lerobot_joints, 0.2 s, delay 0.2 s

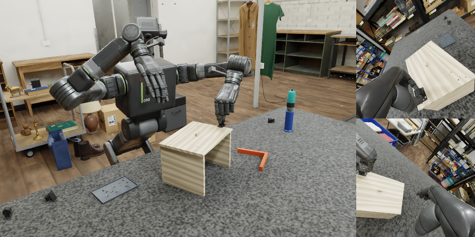R joints 112 45 -57 110 -101 109 -122, 473 -195 339, 0 0 -100, 100 0 0, 96, tips 15 -12 123, 21 106 124, 4 106 125, -13 107 122, -28 104 102. L joints 107 31 -82 85 104 -66 -13, 558 41 214, 0 -2 -100, -39 92 -1, 3, tips 15 -34 123, 16 -60 124, 7 -45 63, -10 -43 56, -22 -42 51. Torso joints 183. Base. Camera 1287 -656 600, -77 52 -35, 57 82 -4
{"right_j1.pos": 112.0, "right_j2.pos": 45.1, "right_j3.pos": -57.3, "right_j4.pos": 110.4, "right_j5.pos": -101.4, "right_j6.pos": 109.4, "right_j7.pos": -121.5, "right_grip.pos": 100, "right_thumb_x.pos": 15.0, "right_thumb_y.pos": -12.0, "right_thumb_z.pos": 123.1, "right_index_x.pos": 21.1, "right_index_y.pos": 105.6, "right_index_z.pos": 124.2, "right_middle_x.pos": 4.0, "right_middle_y.pos": 106.2, "right_middle_z.pos": 125.3, "right_ring_x.pos": -12.5, "right_ring_y.pos": 106.7, "right_ring_z.pos": 121.6, "right_little_x.pos": -28.1, "right_little_y.pos": 104.3, "right_little_z.pos": 102.2, "left_j1.pos": 107.5, "left_j2.pos": 31.2, "left_j3.pos": -81.9, "left_j4.pos": 85.1, "left_j5.pos": 104.3, "left_j6.pos": -65.8, "left_j7.pos": -13.0, "left_grip.pos": 3, "left_thumb_x.pos": 15.1, "left_thumb_y.pos": -34.1, "left_thumb_z.pos": 123.3, "left_index_x.pos": 15.8, "left_index_y.pos": -59.5, "left_index_z.pos": 124.3, "left_middle_x.pos": 6.6, "left_middle_y.pos": -44.9, "left_middle_z.pos": 62.8, "left_ring_x.pos": -10.2, "left_ring_y.pos": -43.2, "left_ring_z.pos": 56.0, "left_little_x.pos": -21.9, "left_little_y.pos": -41.6, "left_little_z.pos": 51.1, "t1.pos": 183.4, "forward.pos": 0.0, "left.pos": 0.0, "turn_left.pos": 0.0}

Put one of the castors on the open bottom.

{"right_j1.pos": 111.9, "right_j2.pos": 45.1, "right_j3.pos": -57.3, "right_j4.pos": 110.4, "right_j5.pos": -101.4, "right_j6.pos": 109.4, "right_j7.pos": -121.5, "right_grip.pos": 100, "right_thumb_x.pos": 14.9, "right_thumb_y.pos": -11.9, "right_thumb_z.pos": 123.1, "right_index_x.pos": 21.1, "right_index_y.pos": 105.6, "right_index_z.pos": 124.3, "right_middle_x.pos": 3.9, "right_middle_y.pos": 106.2, "right_middle_z.pos": 125.3, "right_ring_x.pos": -12.6, "right_ring_y.pos": 106.7, "right_ring_z.pos": 121.6, "right_little_x.pos": -28.2, "right_little_y.pos": 104.3, "right_little_z.pos": 102.2, "left_j1.pos": 106.5, "left_j2.pos": 32.0, "left_j3.pos": -82.2, "left_j4.pos": 87.2, "left_j5.pos": 103.3, "left_j6.pos": -64.2, "left_j7.pos": -11.4, "left_grip.pos": 0, "left_thumb_x.pos": 16.4, "left_thumb_y.pos": -44.7, "left_thumb_z.pos": 120.1, "left_index_x.pos": 17.6, "left_index_y.pos": -49.2, "left_index_z.pos": 120.8, "left_middle_x.pos": 6.5, "left_middle_y.pos": -45.0, "left_middle_z.pos": 62.9, "left_ring_x.pos": -10.8, "left_ring_y.pos": -42.8, "left_ring_z.pos": 55.4, "left_little_x.pos": -21.5, "left_little_y.pos": -41.4, "left_little_z.pos": 51.3, "t1.pos": 183.4, "forward.pos": 0.0, "left.pos": 0.0, "turn_left.pos": 0.0}
